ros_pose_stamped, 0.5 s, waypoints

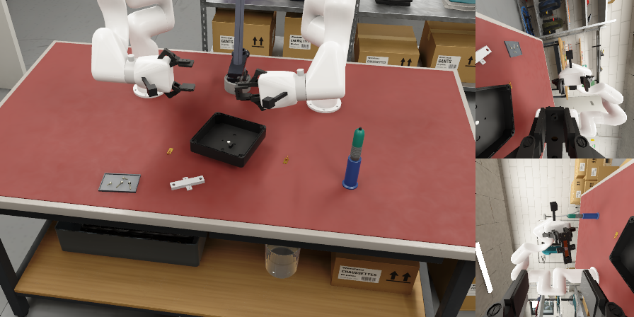R 420 -84 1060, 0 100 0, 0 0 -100, 72. L 439 86 1035, -1 -98 -18, -16 -17 97, 24. Camera 1718 254 1869, -76 -11 -64, -15 99 0
right_pose: {position: {x: 0.4202, y: -0.0838, z: 1.0597}, orientation: {x: -0.707, y: 0.000, z: 0.001, w: 0.707}}
right_gripper: {position: 0.0720}
left_pose: {position: {x: 0.4393, y: 0.0859, z: 1.0347}, orientation: {x: 0.764, y: -0.067, z: 0.047, w: 0.640}}
left_gripper: {position: 0.0242}

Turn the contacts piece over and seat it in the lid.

right_pose: {position: {x: 0.4200, y: -0.0841, z: 1.0597}, orientation: {x: -0.707, y: 0.000, z: 0.001, w: 0.707}}
left_pose: {position: {x: 0.4551, y: 0.0207, z: 1.0587}, orientation: {x: 0.710, y: -0.002, z: 0.002, w: 0.704}}
left_gripper: {position: 0.0002}
